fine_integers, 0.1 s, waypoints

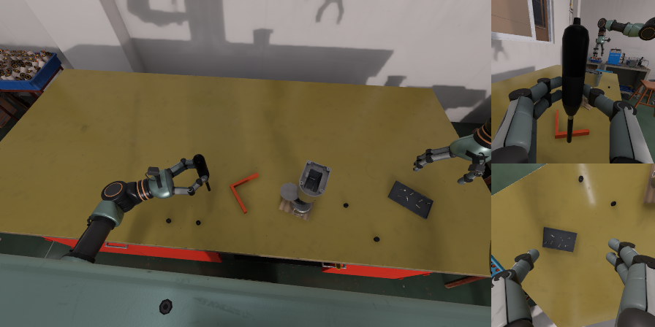R 507 -541 258, -4 2 -100, 34 94 1, 104, tips 0 -62 145, 12 60 147, -12 59 147. L 438 171 258, 42 -91 1, -91 -42 0, 26, tips 0 21 145, 12 -22 146, -12 -22 147. Base. Camera 123 8 824, 54 5 -84, 10 -100 0
50723,-54111,25842,-5316,-30544,-280,10435,0,-6152,14537,1152,6040,14684,-1152,5947,14656,43762,17108,25758,15104,-9652,15260,2592,0,2099,14522,1152,-2194,14638,-1152,-2212,14658,0,0,0

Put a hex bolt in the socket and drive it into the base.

50714,-54237,25773,-5328,-30563,-169,10453,0,-6162,14536,1151,5957,14687,-1152,5985,14650,43748,16977,25835,15144,-9517,15309,1171,0,-285,13493,1152,-112,13853,-1151,-146,13875,5,-2943,0
